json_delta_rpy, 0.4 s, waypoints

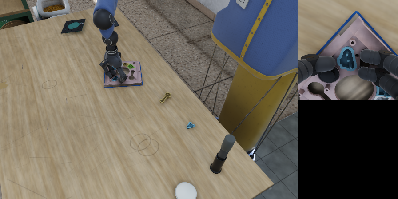R 600 -377 786, 0 0 -100, 33 -94 0, 36, tips 0 -31 158, 15 27 161, -15 27 160. Base. Camera 876 565 1696, -31 -59 -75, -89 45 1

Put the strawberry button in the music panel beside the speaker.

{"arm": {"position": {"x": 0.1, "y": 0.9, "z": 15.4}, "grip": 0.23, "thumb": {"thumb_x": 0.0, "thumb_y": 2.0, "thumb_z": 0.4}, "index": {"index_x": 0.0, "index_y": 0.9, "index_z": -0.1}, "middle": {"middle_x": 0.0, "middle_y": 0.7, "middle_z": -0.1}}, "base": {"forward": 0.0, "left": 0.2, "turn_left": 0.0}}
